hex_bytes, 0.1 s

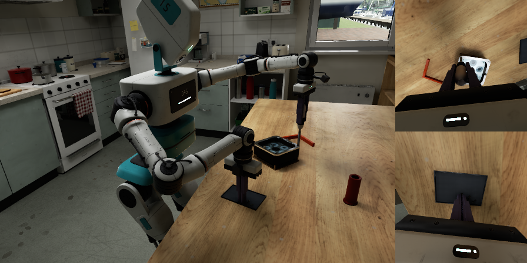R 136 635 841, 0 100 0, 77 0 -64, 2. L 441 441 1131, 0 100 -1, -68 -1 -73, 29. Base. Camera 650, -2 39 92, 100 5 0

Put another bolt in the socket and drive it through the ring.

8158077CD80C826800FFF8047FD7CD800800800FF7800800800
